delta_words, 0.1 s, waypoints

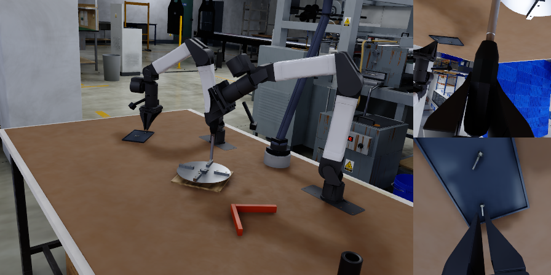R -239 501 1617, 1 100 1, -93 0 36, 9. L 43 345 1256, -73 59 33, -41 -1 -91, 29. Camera 531, 2 31 95, 100 -6 0

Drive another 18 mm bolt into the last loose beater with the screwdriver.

R left 3 down 1 away 4 cw 7 L up 1 tipaway 0 close 10
